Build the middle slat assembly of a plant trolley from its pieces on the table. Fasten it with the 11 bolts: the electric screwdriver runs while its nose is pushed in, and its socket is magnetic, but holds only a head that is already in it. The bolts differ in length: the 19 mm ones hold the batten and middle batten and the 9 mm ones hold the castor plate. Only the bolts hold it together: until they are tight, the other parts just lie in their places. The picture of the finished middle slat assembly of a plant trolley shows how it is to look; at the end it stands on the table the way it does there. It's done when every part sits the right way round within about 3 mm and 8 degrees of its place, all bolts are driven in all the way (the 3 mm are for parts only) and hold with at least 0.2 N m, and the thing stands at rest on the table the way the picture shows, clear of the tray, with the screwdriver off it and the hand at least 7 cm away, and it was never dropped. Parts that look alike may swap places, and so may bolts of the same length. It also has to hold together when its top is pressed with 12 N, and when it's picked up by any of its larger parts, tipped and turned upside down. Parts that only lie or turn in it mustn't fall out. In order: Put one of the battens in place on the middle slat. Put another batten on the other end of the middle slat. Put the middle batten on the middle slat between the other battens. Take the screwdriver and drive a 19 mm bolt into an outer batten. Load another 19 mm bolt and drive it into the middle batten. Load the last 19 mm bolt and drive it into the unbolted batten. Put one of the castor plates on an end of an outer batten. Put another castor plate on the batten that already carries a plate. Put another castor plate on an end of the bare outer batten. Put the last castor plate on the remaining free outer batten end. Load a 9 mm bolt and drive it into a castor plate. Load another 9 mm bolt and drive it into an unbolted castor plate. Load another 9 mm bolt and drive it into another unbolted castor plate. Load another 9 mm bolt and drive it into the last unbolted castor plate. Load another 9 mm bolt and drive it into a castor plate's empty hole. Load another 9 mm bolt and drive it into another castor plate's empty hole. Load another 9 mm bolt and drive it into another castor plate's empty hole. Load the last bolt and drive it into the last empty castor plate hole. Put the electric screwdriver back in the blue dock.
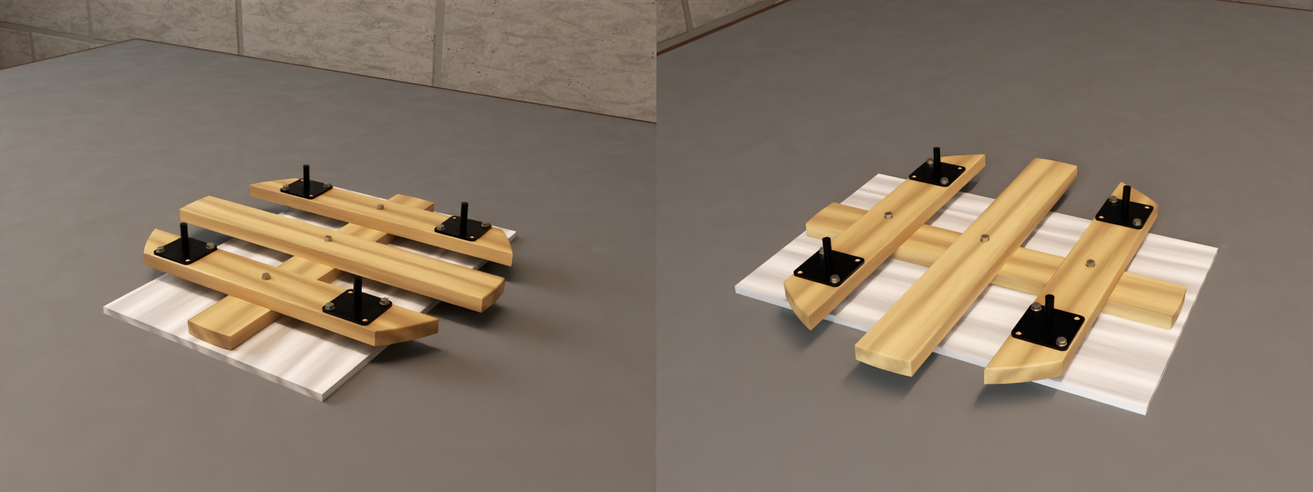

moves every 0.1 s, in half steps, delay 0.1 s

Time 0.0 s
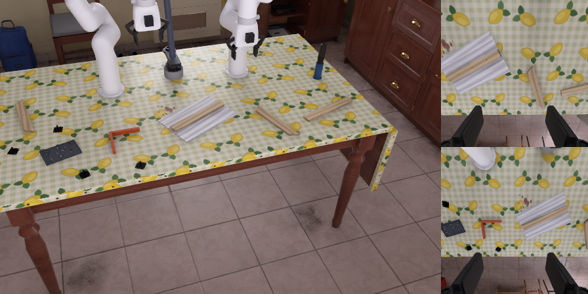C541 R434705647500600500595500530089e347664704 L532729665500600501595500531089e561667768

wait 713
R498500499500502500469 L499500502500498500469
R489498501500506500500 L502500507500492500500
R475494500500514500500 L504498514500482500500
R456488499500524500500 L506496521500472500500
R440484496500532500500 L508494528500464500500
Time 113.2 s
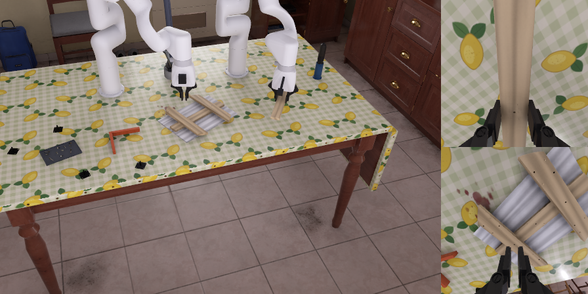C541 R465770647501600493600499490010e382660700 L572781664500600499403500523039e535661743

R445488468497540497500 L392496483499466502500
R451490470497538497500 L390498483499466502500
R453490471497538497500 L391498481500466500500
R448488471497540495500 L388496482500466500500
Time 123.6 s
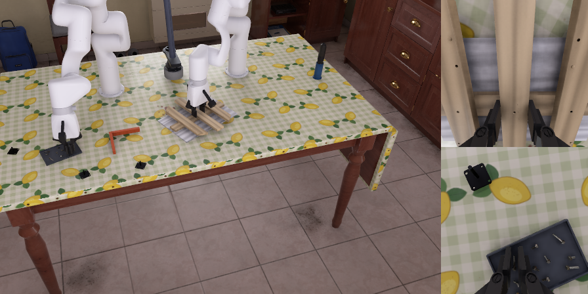C541 R353796586505595470401500484010e374668670 L482793652500600499427500431039e521667724

R498504499
R500506500
R501506498500500500490
hold
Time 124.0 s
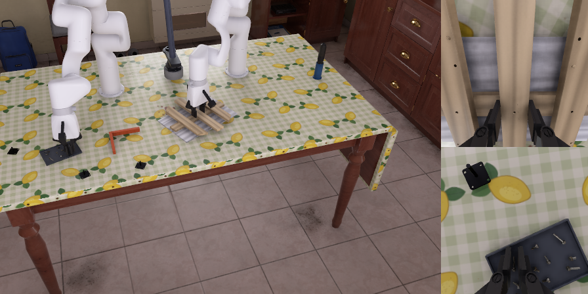C541 R353796586505595470401500484010e374668670 L482793652500600499427500431039e521667724

hold
hold
hold
hold
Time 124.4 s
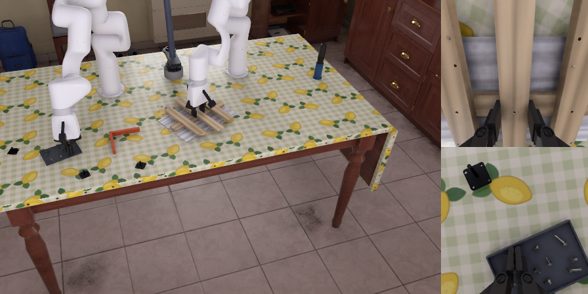C541 R353796586505595470401500484002e374668670 L482793652500600499427500431039e521667724

hold
hold
hold
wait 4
Re485500502 Le491500501
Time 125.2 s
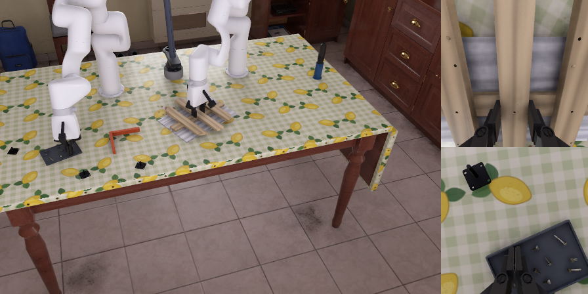C541 R353796586505595470401500484001e374668670 L482793652500600499427500431039e521667724

hold
hold
hold
hold
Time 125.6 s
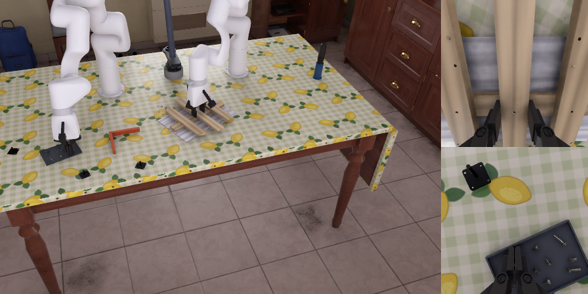C541 R353796586505595470401500484001e372668670 L482793652500600499427500431039e520667724

hold
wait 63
L503504503501500498517
hold
hold
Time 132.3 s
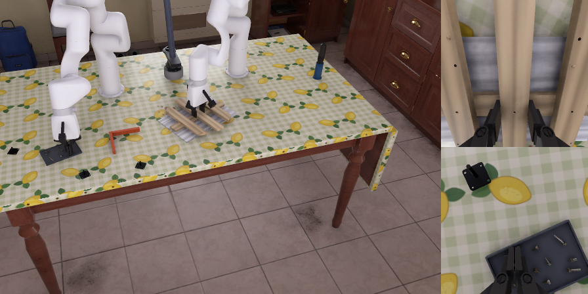C541 R353796586505595470401500484001e372668670 L482793652501600500427500431042e520667724

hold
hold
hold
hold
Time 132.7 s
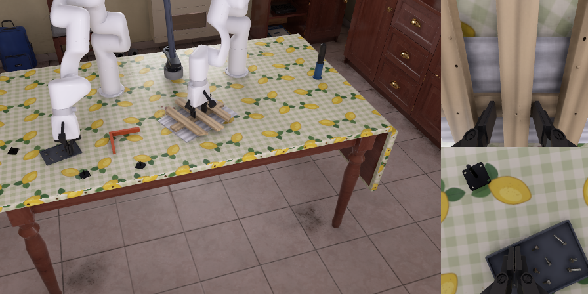C541 R353796586505595470401500484001e372668670 L483794652501600500427501431056e520667724

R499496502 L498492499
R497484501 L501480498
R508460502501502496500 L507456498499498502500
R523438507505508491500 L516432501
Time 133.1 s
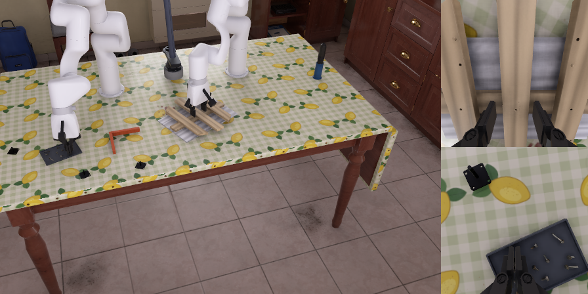C541 R353794586505595470401500484001e373667671 L483791652501600500427501431056e521667725

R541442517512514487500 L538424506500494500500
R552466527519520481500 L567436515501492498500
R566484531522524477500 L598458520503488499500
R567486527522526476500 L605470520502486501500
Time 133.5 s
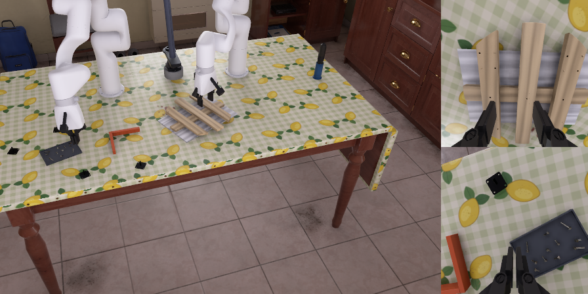C541 R362785590512597478401512496003e374663681 L493777654501600499431500428056e524662737

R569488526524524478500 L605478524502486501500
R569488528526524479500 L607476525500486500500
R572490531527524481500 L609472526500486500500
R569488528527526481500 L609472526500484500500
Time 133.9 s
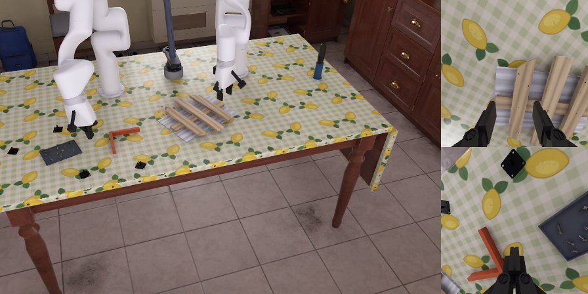C541 R376782596524597491405525517000e374662685 L515772659501600499438500422056e528660749

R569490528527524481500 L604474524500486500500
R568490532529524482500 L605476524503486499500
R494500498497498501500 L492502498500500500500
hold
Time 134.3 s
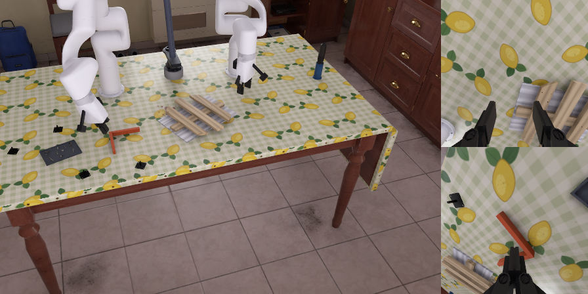C541 R389781602534594503412531537000e375662686 L536767664500600500446500416056e530660759

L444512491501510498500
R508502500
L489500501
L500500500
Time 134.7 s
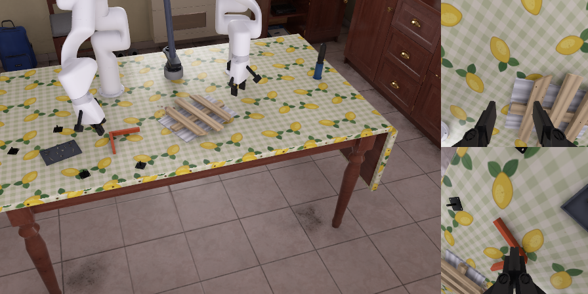C541 R384781599530595498409530530000e375662686 L527769661500600499443500418056e530660756

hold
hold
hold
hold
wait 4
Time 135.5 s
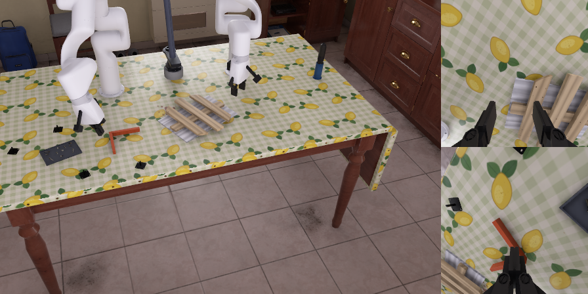C541 R384781599530595498409530529000e374662685 L527769662500600499443500418056e530660756

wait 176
R498500499499498502514 L504500501
R490502497497496503509 L515498505500498500500
R480502490492492506500 L535494509500494500500
R462506482484488510500 L562486517500492500500
R449506476479482514500 L582480526500490500500
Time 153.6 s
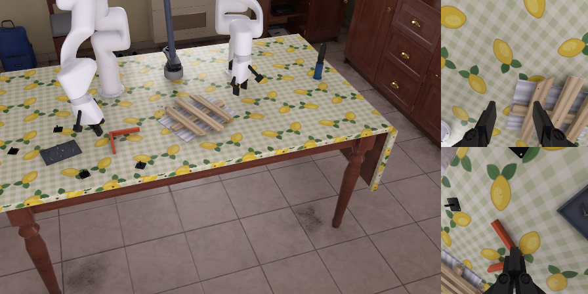C541 R382781598528596496408528526000e374662685 L530768662500600499444500417056e530660758

R438506477478478516500 L596480528500488500500
R437504474478478518500 L601482532502488501500
R434508475477478520500 L609482534502486501500
R437512474478478523500 L608476536500486500500
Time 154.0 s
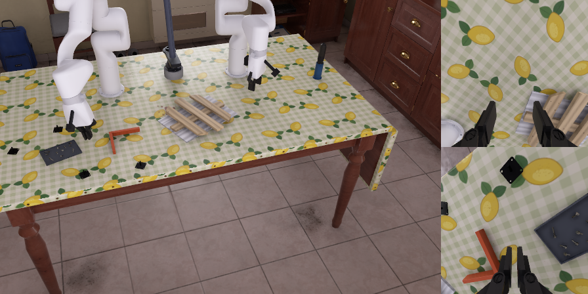C541 R370782593519597485402521508008e374662685 L549765668500600500451500413056e531660764

R435516473478478523500 L605474541500486500500
R441522473481480521500 L601472544501488498500
R458534481486484517500 L601476546503486499500
R481542488493490510500 L601476546503486499500
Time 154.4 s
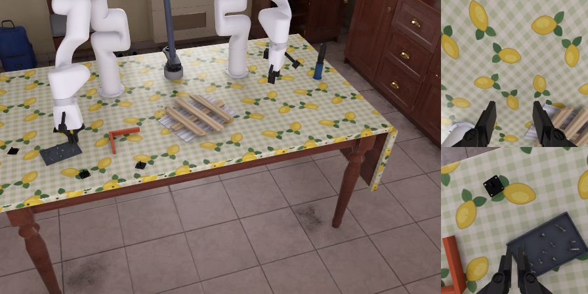C541 R357786588508596473401506491008e373664680 L570759676500600499459499409056e530661768

R493536496496496505500 L602474549500486500500
R498522499 L597474551500486500500
R499512502 L595474557500486500500
R499508502 L589476563503486499500
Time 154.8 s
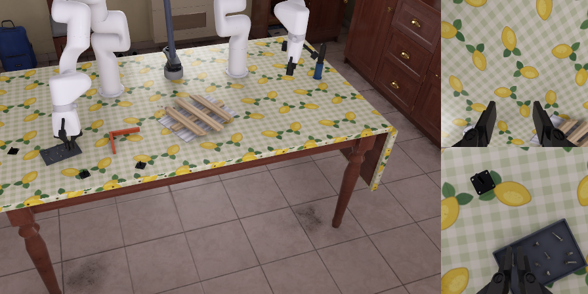C541 R354792586505595470401501486008e373666674 L591754686500600499468499405056e530661768

L589478570503484499500
L582482574503486499500
L578480579500486500500
R500500500 L573478588500484500500
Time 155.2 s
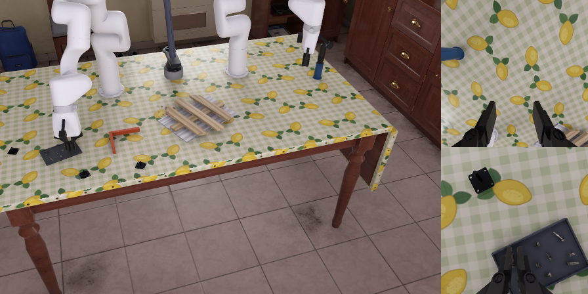C541 R354793586505595470401501486008e373667673 L611749702500600500479500402056e531661767

L564476591501486498500e502502513
L556478595501486498500
L554478596500486500500
L553478598500486500500
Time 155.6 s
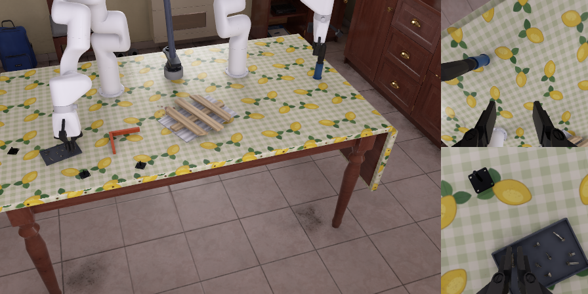C541 R354793586505595470401501486008e373667673 L622745718500600500488500401056e531661769

L552478596502486501500
L550486589503486499500
L539512569503490499500
L529540549500492500500
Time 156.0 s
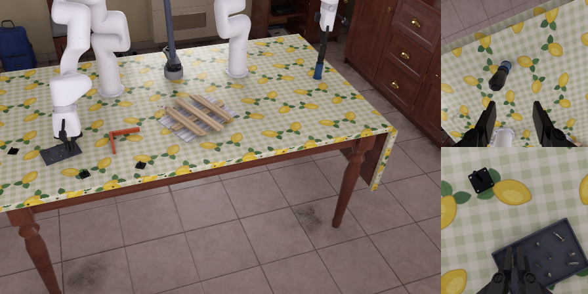C541 R354793586505595470401501486008e373667673 L633741738500600500498500400056e532661768

L511558520
L501564509
L496566501
L496558501
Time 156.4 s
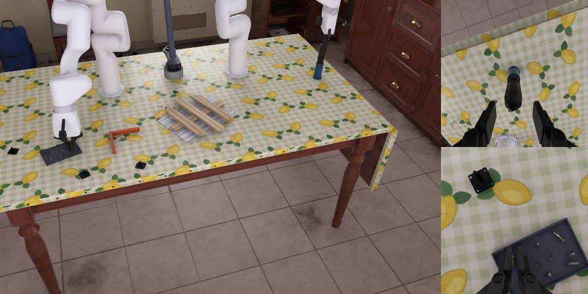C541 R354793586505595470401501486008e373667673 L636751745500600500502500400056e536660764

L496542501
L497528501
L499516502
L501508503
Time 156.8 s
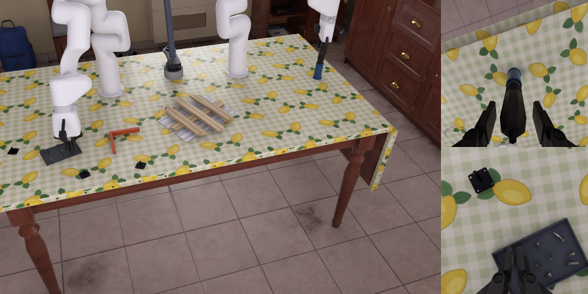C541 R354793586505595470401501486008e373667673 L636760745500600500502500400056e538660761

L502504501
L500502500
hold
hold
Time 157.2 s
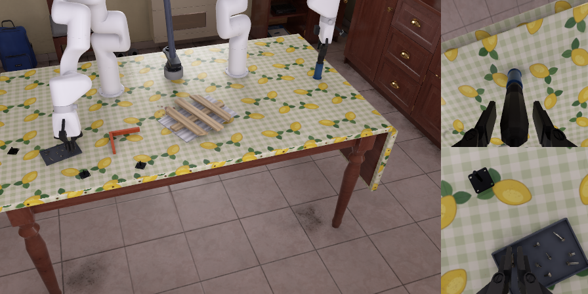C541 R354793586505595470401501486008e373667673 L636761745500600500502500400056e539660760

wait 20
R502502501
R504508501497498501500 L502502501
R508512502497496501500 L504502501
R505514504 L506502500
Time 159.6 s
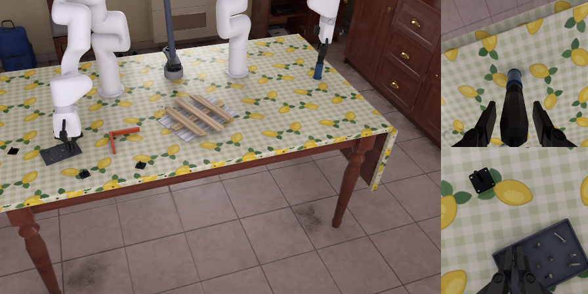C541 R355795587505595469401500485008e373667672 L636762745500600500502500400056e539660760

R501506498
R500506500
R500504500
R500506500
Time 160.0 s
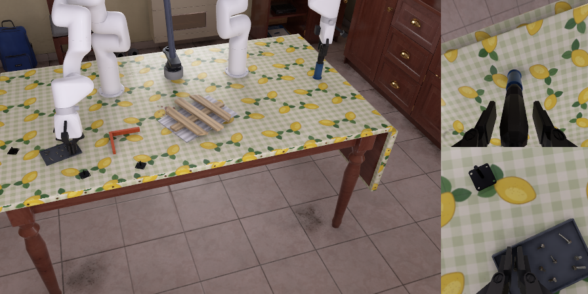C541 R355796587505595469401500485008e373668671 L637762745500600500502500400056e539660759

R500506500500500500492
hold
hold
hold
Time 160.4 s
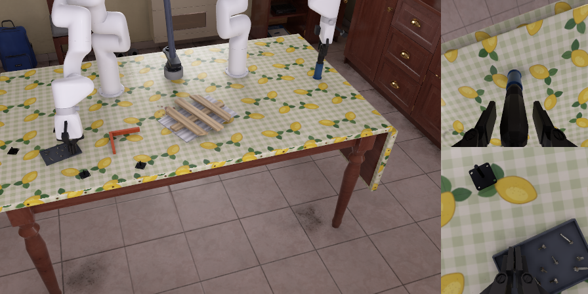C541 R355796586505595469401500485002e373668671 L637762745500600500502500400056e539660759

hold
hold
hold
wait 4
Re488500498
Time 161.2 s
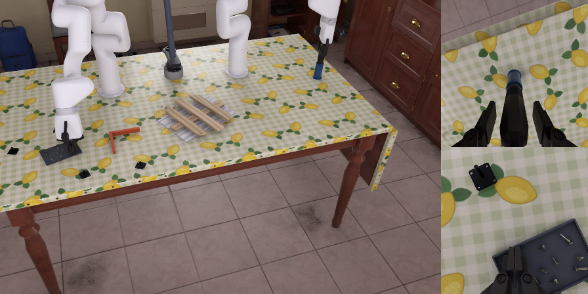C541 R355796586505595469401500485001e373668671 L637762745500600500502500400056e539660759

hold
hold
hold
hold
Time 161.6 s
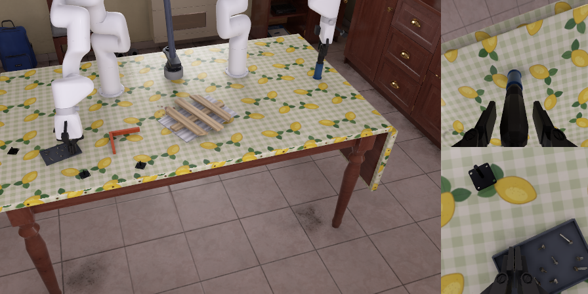C541 R355796586505595469401500485001e371668671 L637762745500600500502500400056e539660759

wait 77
L500500500500500500460
L500500500500500500460
L500500500500500500460
L500500500500500500460
L500500500500500500460
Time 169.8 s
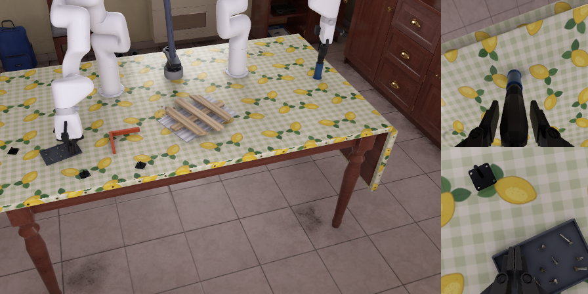C541 R355796586505595469401500485001e371668671 L637762745500600500502500400039e539660759

L500500500500500500465
hold
hold
R499504502 L500498500
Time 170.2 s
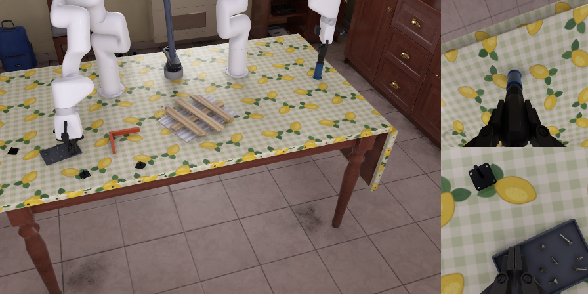C541 R355796586505595469401500485001e371668671 L637762745500600500502500400031e539660759

R499494502 L500488500
R501478503 L501474503
R511452504504504495500 L503444503
R527436508507508490500 L505420504
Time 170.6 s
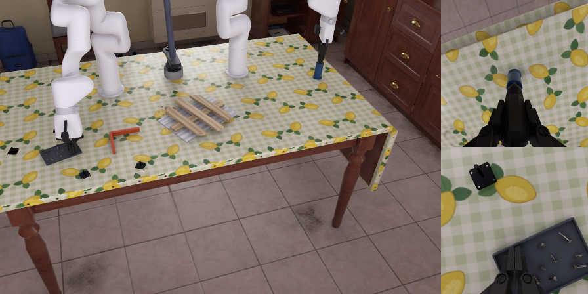C541 R356793587505595469401500485001e372666675 L636759745500600500502500400031e538660762

R544446520515516484500 L504404501
R558466529519522479500 L503400499e479500512
R566480531522524477500 L497400495500502500500
R568486532524524478500 L484404491500506500500
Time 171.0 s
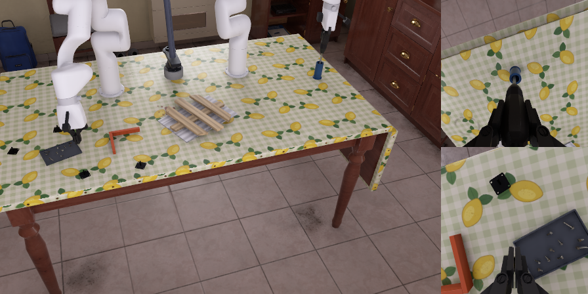C541 R364784590512596476401511496001e373663683 L637743746501600500502500400031e534660765

R566490531526524479500 L456428474499514502500
R561490532525524481500 L429454453499524504500
R563490532527524481500 L410478439498530506500
R568484530527524481500 L403488441496532505500
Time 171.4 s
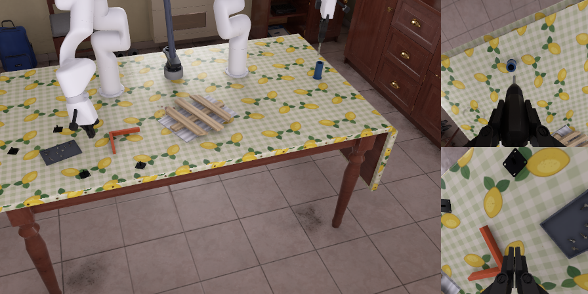C541 R378782598524597491405525519001e374661688 L627727739499600500490499401031e525662774

R568486530528524484500 L401496442496532505500
R568488530528526484500 L398500439496534505500
R570490530530524484500 L402498438494532505500
R571488528530524484500 L405498435494532505500
